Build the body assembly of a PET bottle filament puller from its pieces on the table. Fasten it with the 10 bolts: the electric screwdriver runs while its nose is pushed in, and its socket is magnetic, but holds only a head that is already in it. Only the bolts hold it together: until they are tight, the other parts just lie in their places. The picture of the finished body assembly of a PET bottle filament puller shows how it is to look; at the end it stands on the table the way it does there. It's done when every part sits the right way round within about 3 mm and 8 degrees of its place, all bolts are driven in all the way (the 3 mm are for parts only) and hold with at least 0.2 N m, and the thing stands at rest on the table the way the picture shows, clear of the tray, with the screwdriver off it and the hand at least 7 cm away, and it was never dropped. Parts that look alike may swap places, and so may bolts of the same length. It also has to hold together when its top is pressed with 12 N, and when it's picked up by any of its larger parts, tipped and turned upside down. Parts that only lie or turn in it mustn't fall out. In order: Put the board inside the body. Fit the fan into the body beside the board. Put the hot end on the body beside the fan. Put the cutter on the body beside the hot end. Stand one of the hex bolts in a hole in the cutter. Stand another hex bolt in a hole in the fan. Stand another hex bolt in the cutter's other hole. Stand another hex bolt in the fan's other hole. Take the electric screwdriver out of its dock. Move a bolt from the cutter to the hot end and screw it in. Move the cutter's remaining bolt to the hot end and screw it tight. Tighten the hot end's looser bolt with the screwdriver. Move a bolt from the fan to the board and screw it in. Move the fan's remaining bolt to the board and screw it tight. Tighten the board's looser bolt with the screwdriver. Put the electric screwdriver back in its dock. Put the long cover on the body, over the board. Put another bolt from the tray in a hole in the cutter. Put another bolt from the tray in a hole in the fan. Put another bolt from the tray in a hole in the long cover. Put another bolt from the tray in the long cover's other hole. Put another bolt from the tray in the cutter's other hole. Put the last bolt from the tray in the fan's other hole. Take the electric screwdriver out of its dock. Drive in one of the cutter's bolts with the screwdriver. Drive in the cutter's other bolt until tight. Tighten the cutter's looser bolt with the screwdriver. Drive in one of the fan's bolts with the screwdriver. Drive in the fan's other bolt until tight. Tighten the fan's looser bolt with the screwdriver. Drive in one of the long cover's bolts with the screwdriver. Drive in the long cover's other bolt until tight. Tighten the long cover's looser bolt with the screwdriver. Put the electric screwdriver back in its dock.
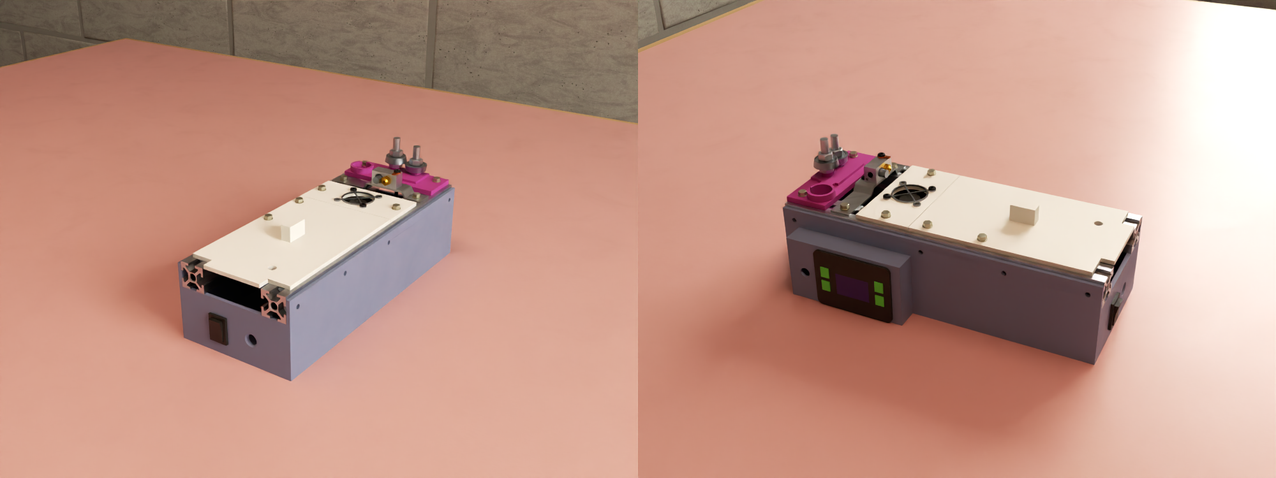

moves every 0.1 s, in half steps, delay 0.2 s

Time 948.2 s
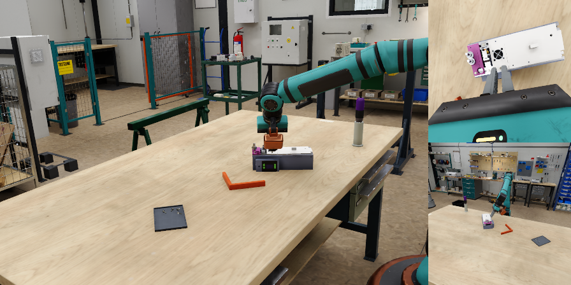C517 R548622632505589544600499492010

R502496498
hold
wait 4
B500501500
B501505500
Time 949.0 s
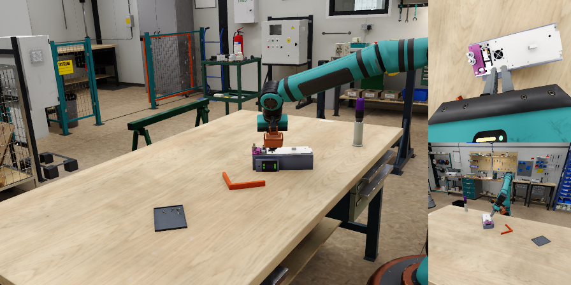C517 R548621632505589545600499492010

B502512500
R500498498 B504520500
B505528500
B506535500
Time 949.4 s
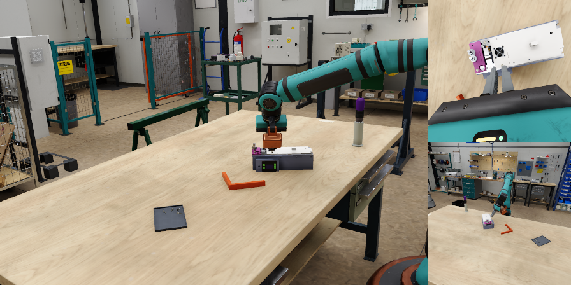C517 R546621630505589544600499492010

B507541500
B508547500
B509553500
B510558500
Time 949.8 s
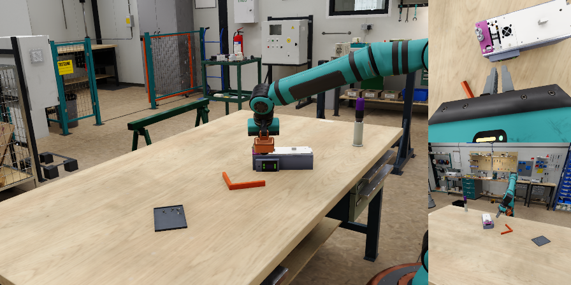C517 R537621618505589544600499492010

B511562500
B512566500
B513570500
B513572500
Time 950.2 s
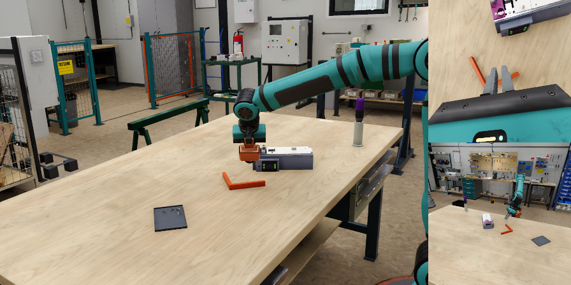C517 R522621598505589544600499492010

B513574500
B513575500
B513575500
B513574500
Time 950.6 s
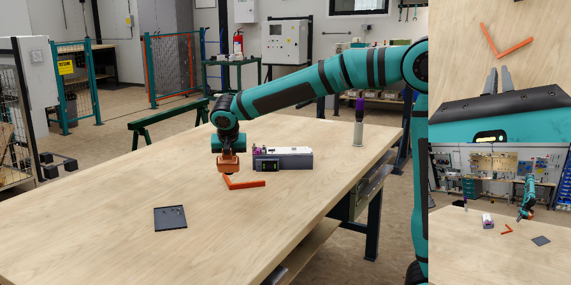C517 R504621573505589545600499492010

B513572500
B513570500
B512567500
B511564500
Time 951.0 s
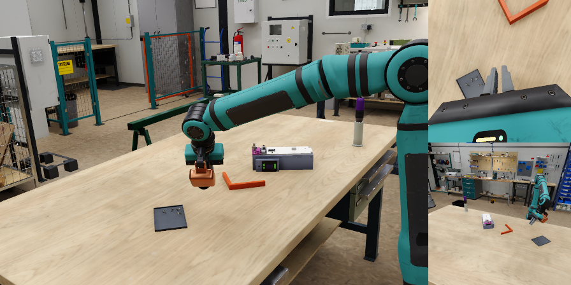C517 R485621548505589545600499492010

B510559500
B510554500
B509548500
B508543500
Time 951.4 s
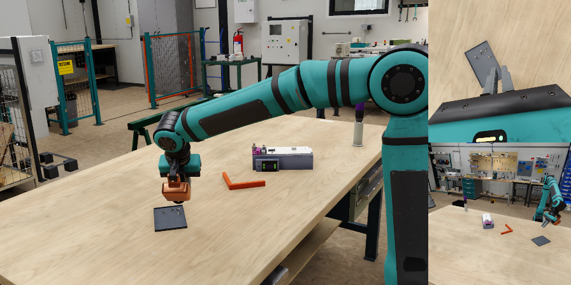C517 R470621527505589545600499492010

B506536500
B505529500
B504522500
B503514500
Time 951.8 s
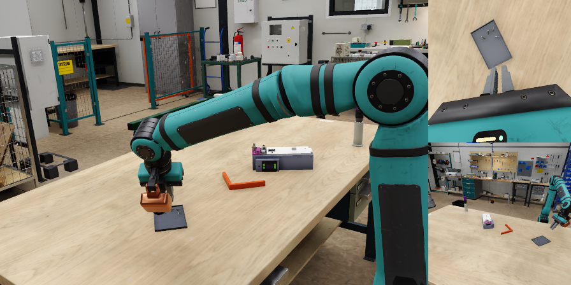C517 R459621513505589545600499492010

B501507500
hold
hold
hold
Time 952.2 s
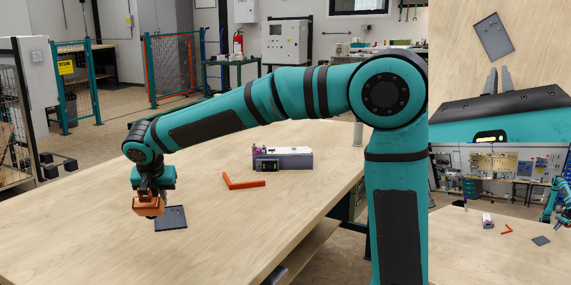C517 R456621509505589545600499492010

hold
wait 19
R502498506500504502500
R504500520500516504500
R505502536501534510500
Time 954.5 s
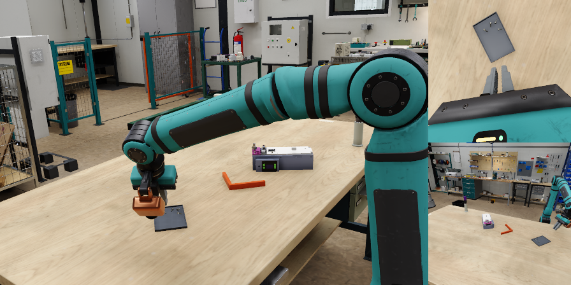C517 R456621509505589545600499492010

R505506542502556516500
R507508539503572520500
R507508533506584521500
R508508527509588522500
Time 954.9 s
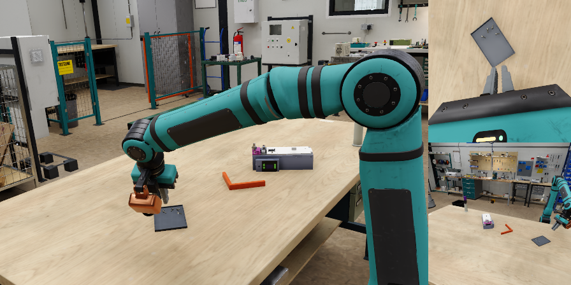C517 R457622514508590544597504475010

R507508521512588521500
R507506520514588519500
R508506520515588519500
R507506521518588519504
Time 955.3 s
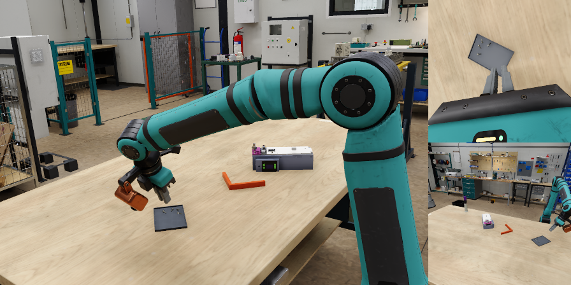C517 R458624519518590540570516431010

R508508518521588519500
R508508518524586516500
R508508518525586515497
R508508519527586515500
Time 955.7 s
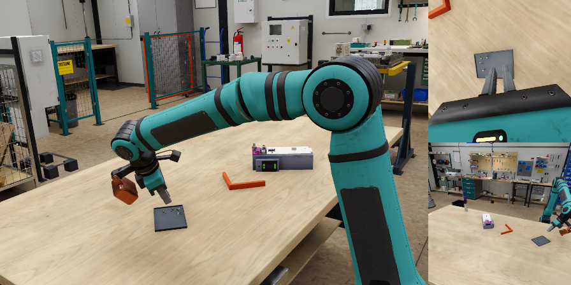C517 R459625523529589535523529407014

R507506518528586513500
R507506515531584513500
R506508517533584510500
R506508517536584509500
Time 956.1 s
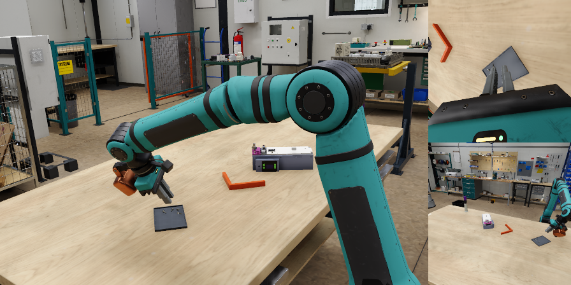C517 R459627526539587530472543414011

R507508520537584508500
R507504519539582507500
R507504518542582504500
R507506517544580503500
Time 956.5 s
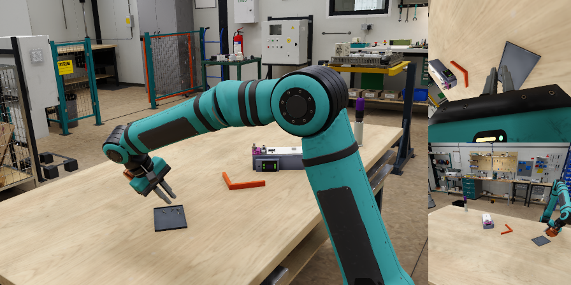C517 R460629530549584524433554449011

R504508518546580503500
R505506519546578501500
R504506518548578499500
R505506517551576499500
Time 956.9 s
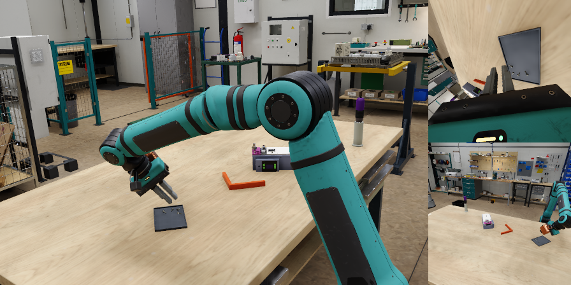C517 R461630533558580518419558501011

R504506518552576496500
R504504516553574496500
R504506518553572493500
R503508517556572492500
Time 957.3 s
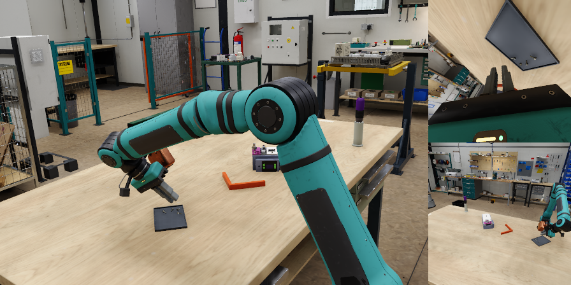C517 R462632537565575512432551553011

R506512516559570490500
R506516514557568489500
R505524515555562488500
R503532511546552489500
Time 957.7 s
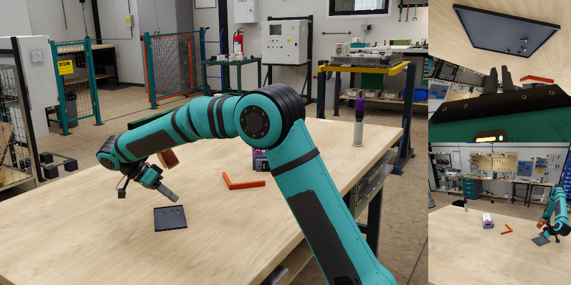C517 R462634540572569504467529590011

R501542506531534492500
R502540502516518497500
R502526498
hold
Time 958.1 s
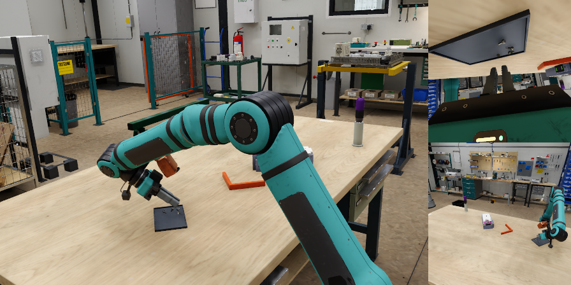C517 R463639543577563498500503600011

hold
hold
hold
hold
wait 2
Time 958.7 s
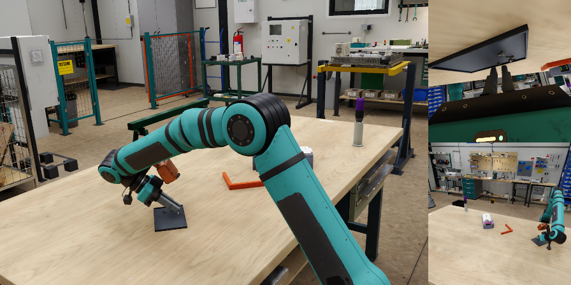C517 R463643543578563498502500600011

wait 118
R500498498500502500500
R504504498502514508500
R508510500502526516500
R510514500503526516500
R506514499
R500510498
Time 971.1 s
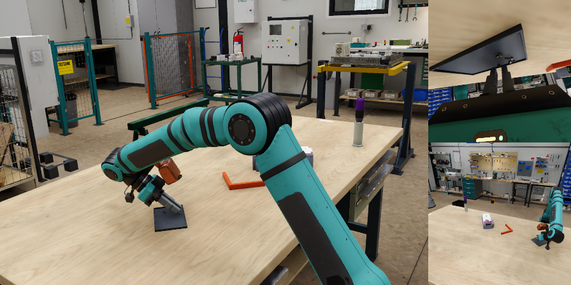C517 R464644543574567491512500599011

R500504498500500502489
hold
hold
hold
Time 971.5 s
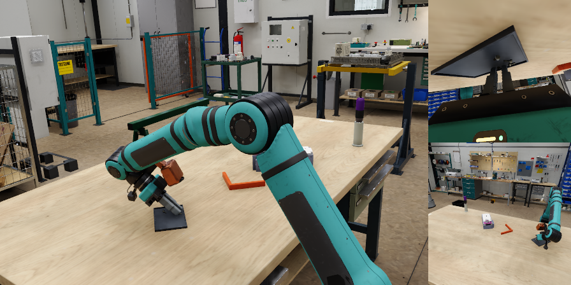C517 R464645543572569489516500599011

hold
hold
R502502500
R502502500500500500500
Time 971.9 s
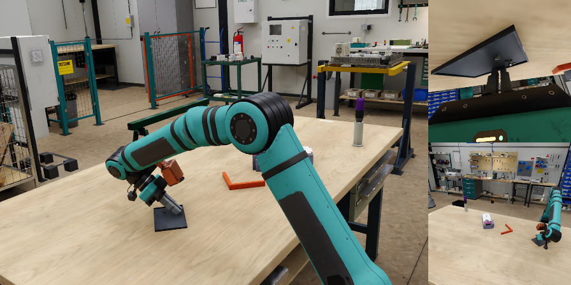C517 R464645543571569488516500599006

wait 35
R502498500
R504482501496496503500
R509464507491490506500
R523452519476474514500
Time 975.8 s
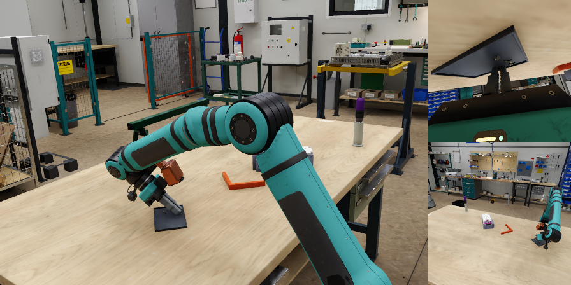C517 R464645543572569488516500599006

R537454533463458522500
R551464547450444525500
R558474554447436528500
R561478554448430529500
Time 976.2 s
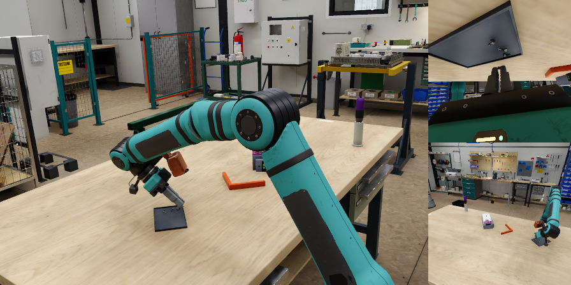C517 R467639546568572489503513599006

R562480552450426530500
R562482551453422529500
R561486554456422528500
R561488556459420525500
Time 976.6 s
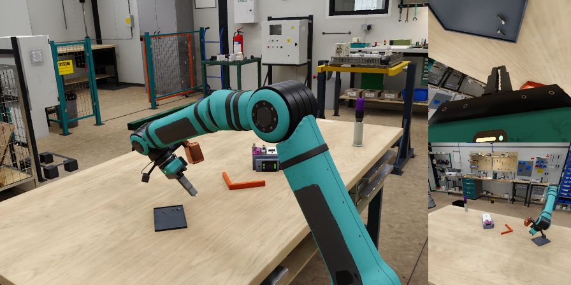C517 R477636556559580490460539583006

R561486558463418525500
R563486558466414524500
R563486557467414523500
R562486557471412519500
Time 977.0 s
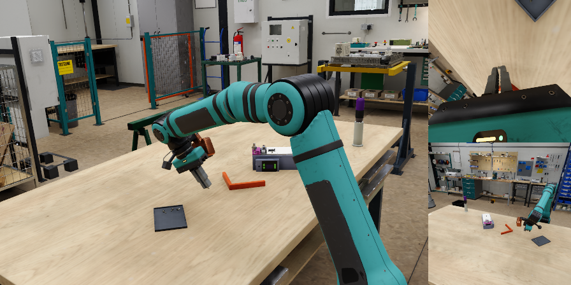C517 R487634566548587495422546542006

R563484558473412517500
R564484558476410517500
R563482560480408516500
R564482559482406512500
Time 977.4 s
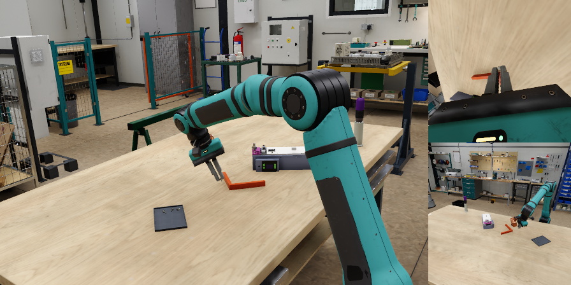C517 R498632576538593501408537488006

R564484559485406509500
R562486558490406505500
R563488559492406503500
R563486559494406500500
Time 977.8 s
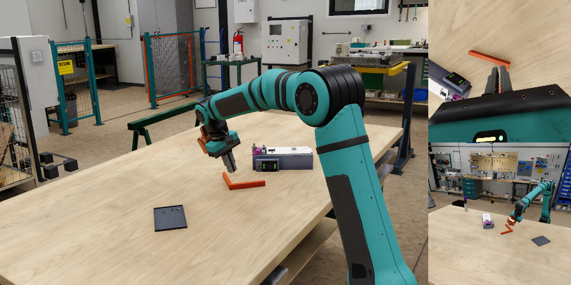C517 R509629587527596509427526437006

R565486560496406498500
R564484561499404494500
R565482562501404489500
R566482561504406485500
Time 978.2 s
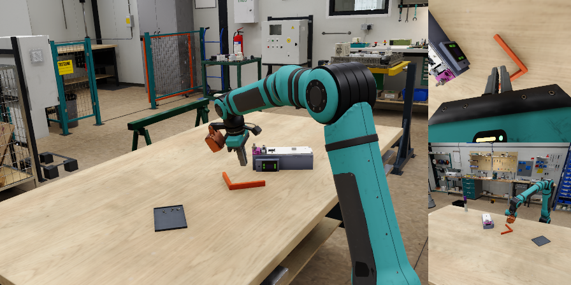C517 R520628598518597518472523407006

R566482562506408482500
R565484563509408481500
R566484564510408476500
R563486563511410472500
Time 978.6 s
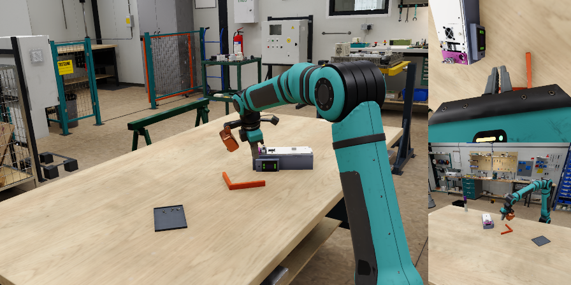C517 R531625609511595529529525407006

R563486564514412468500
R564488564515414465500
R566490562515416462500
R565498557516422460500
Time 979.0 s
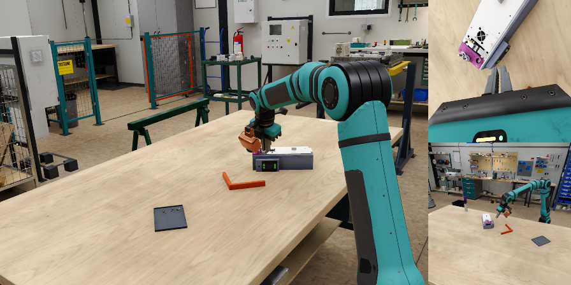C517 R542623620507591540576522438006

R559508546515432463500
R539524528510456476500
R520532511506478487500
R504526502
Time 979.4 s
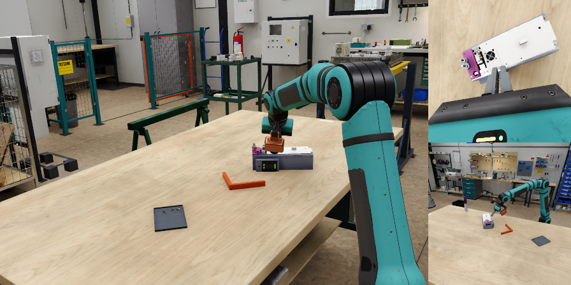C517 R554623631504585552598506483006

hold
hold
hold
hold
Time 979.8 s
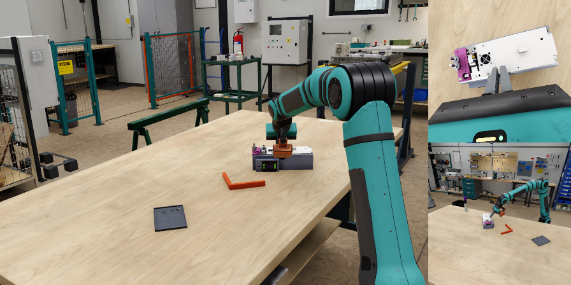C517 R556628633504584554600500492006

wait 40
R501500494
R503506492
R503508490
R503506492
R503504494
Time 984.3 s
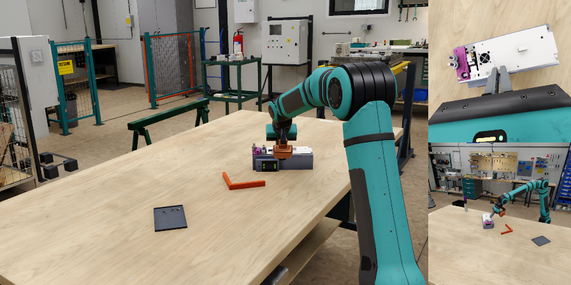C517 R556629632504584554600500492006

R504502496
R502502498
R502502498
hold
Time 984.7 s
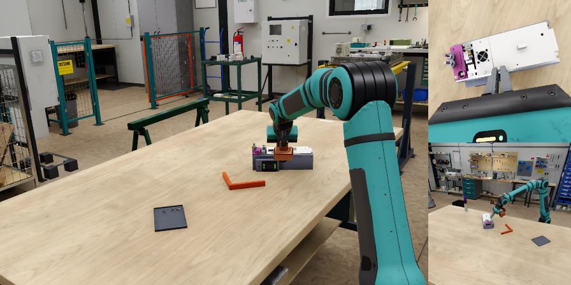C517 R557630632504584554600500492006

hold
hold
hold
hold
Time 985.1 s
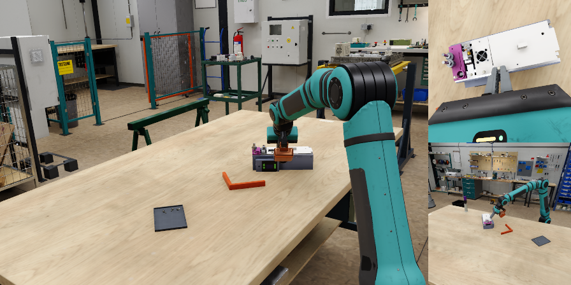C517 R557631632504584554600500492006

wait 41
R500498496
hold
hold
R500496498
hold
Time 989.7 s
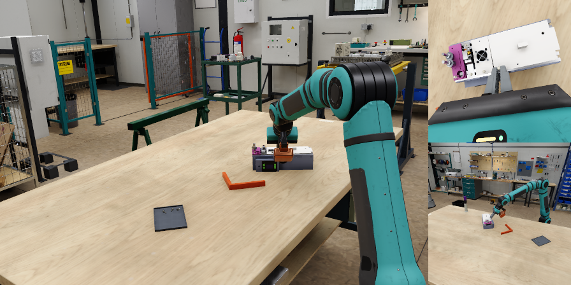C517 R557631632504584554600500492006

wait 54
R500496498500498500514
R500496498500498500504
hold
hold
R500488496
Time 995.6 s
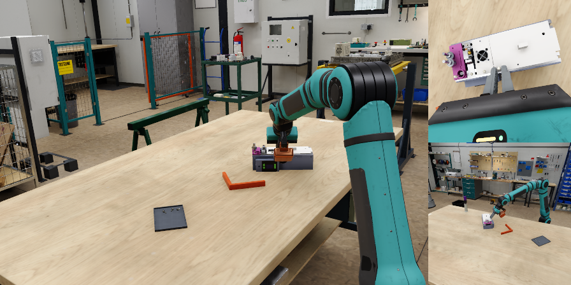C517 R556631632504584554600500493010

R498468494
R485454485498502502500
R463454465494506506500
R437468443491510511500
R415486423485512513500
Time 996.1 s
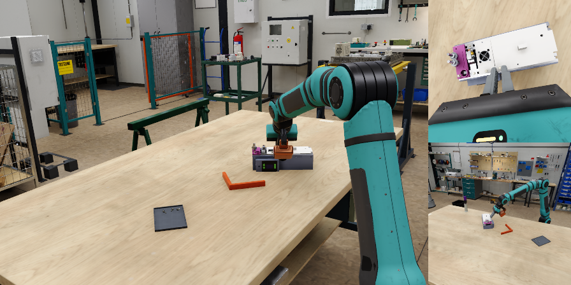C517 R556627631504584554600500493010

R402498412484512516503
R398506406482514516500
R398512406482514515500
R395514406482514513495
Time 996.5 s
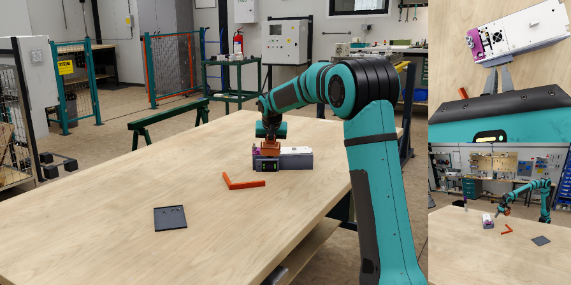C517 R543624620501588548599506486010

R394514409480514512500
R394514409480514511500
R395510408480514509500
R396510408479514508500
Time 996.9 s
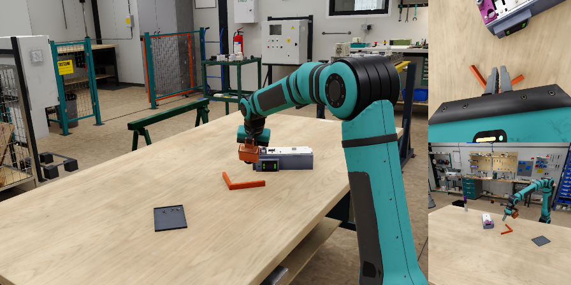C517 R524626604497592538596512476006

R396510406481516508500
R397510406481516506504
R397510405481516505503
R398508405480514504496
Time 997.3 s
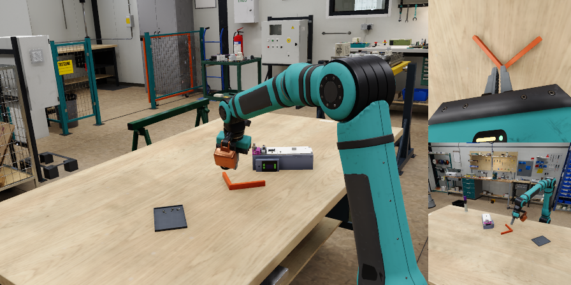C517 R506629588496596527593513466006

R396508405479514502491
R395508405480516500500
R396510406479516499500
R398514409481516499500
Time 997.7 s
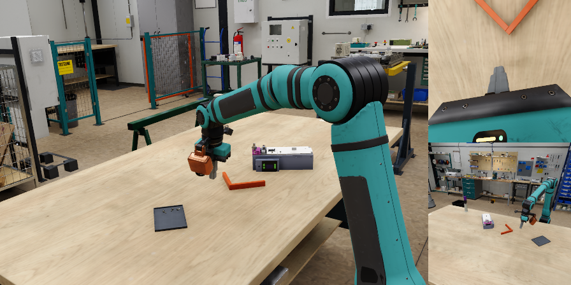C517 R488631572496599516589511457000

R405520416483514498500
R416530424485512498500
R437540440489510497500
R463546462
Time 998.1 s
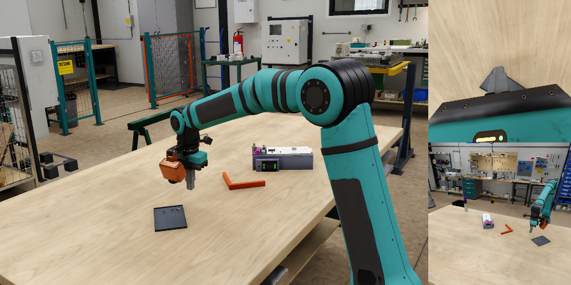C517 R471633556498600506585504447000

R485540481
R495524493498500501500
hold
R501500497
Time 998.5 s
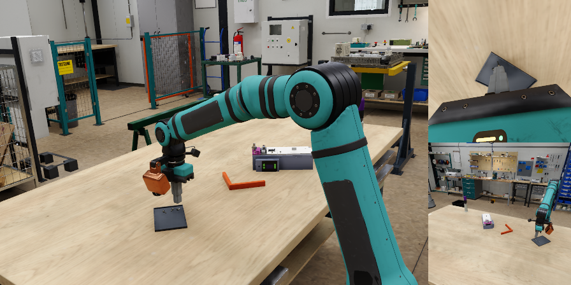C517 R462641549500600501583500444000

hold
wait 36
R501500497
R501504497
R501506497
